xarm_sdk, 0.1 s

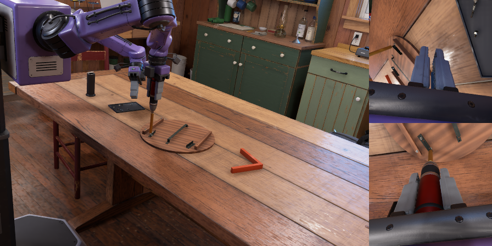R 433 -222 185, 0 0 -100, 15 -99 0, 31. L 516 38 87, -39 -56 -73, 58 46 -67, 10. Base. Camera -373 -1288 639, 62 68 -38, 76 -63 12
right.set_servo_cartesian([433.0, -221.8, 184.6, -179.9, -0.1, 8.7])
right.set_gripper_position(280)
left.set_servo_cartesian([515.5, 37.9, 87.2, -137.4, 8.1, 136.1])
left.set_gripper_position(89)
base.move(0.0, 0.0, 0.0)

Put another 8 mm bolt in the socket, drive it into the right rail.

right.set_servo_cartesian([432.4, -222.1, 185.0, -179.8, -0.1, 8.7])
right.set_gripper_position(0)
left.set_servo_cartesian([519.5, 49.4, 87.0, -146.9, 19.1, 117.3])
left.set_gripper_position(90)
